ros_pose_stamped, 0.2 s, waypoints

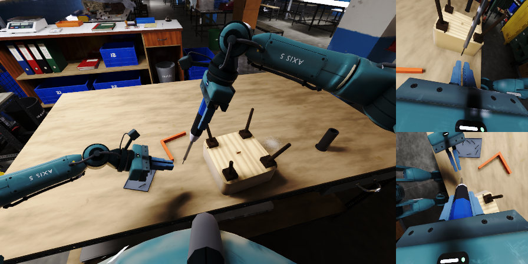R 462 5 291, -9 32 -94, 98 18 -3, 31. L 429 109 127, 23 -85 -47, -94 -32 12, 6. Base. Head 2 43. Camera 112 3 576, 73 3 -68, 4 -100 0
right_pose: {position: {x: 0.4623, y: 0.0054, z: 0.2908}, orientation: {x: -0.635, y: -0.754, z: -0.095, w: 0.138}}
right_gripper: {position: 0.0314}
left_pose: {position: {x: 0.4288, y: 0.1092, z: 0.1270}, orientation: {x: 0.715, y: -0.473, z: 0.388, w: 0.339}}
left_gripper: {position: 0.0063}
base: {forward: 0.0000, left: 0.0000, turn_left: 0.000}
head: {pan: 0.036, tilt: 0.752}

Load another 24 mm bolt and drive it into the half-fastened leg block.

right_pose: {position: {x: 0.4956, y: -0.0101, z: 0.2971}, orientation: {x: -0.640, y: -0.760, z: -0.062, w: 0.090}}
right_gripper: {position: 0.0003}
left_pose: {position: {x: 0.4293, y: 0.1266, z: 0.1181}, orientation: {x: 0.796, y: -0.388, z: 0.311, w: 0.346}}
left_gripper: {position: 0.0081}
base: {forward: 0.0000, left: -0.0001, turn_left: 0.000}
head: {pan: 0.039, tilt: 0.752}
